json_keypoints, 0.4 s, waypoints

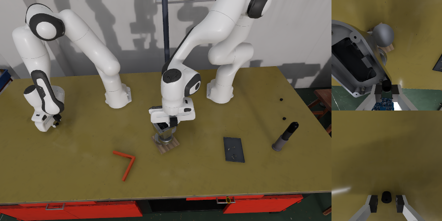R 247 -726 19, 0 0 -100, -98 22 0, 30. L 448 11 213, 0 0 -100, -5 100 0, 15. Camera 969 -6 884, -67 -2 -74, 2 100 -4
{"right": {"points": [247.0, -725.8, 138.8, 271.8, -731.6, 18.9, 223.0, -720.8, 18.7]}, "left": {"points": [447.5, 11.3, 333.5, 446.8, 28.7, 213.4, 448.6, -6.5, 213.5]}}

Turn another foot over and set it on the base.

{"right": {"points": [246.6, -725.9, 138.1, 256.8, -728.5, 18.1, 237.3, -724.2, 18.1]}, "left": {"points": [447.6, 11.5, 333.1, 447.4, 21.3, 213.1, 448.4, 1.2, 213.1]}}
